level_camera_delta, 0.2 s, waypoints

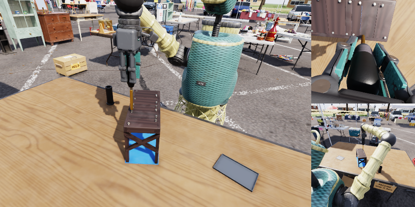R -74 222 536, -1 100 0, -22 0 -98, 33. Base. Camera 564, 3 53 85, 100 -5 0

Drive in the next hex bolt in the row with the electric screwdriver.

R500503501500500500490 B500500500
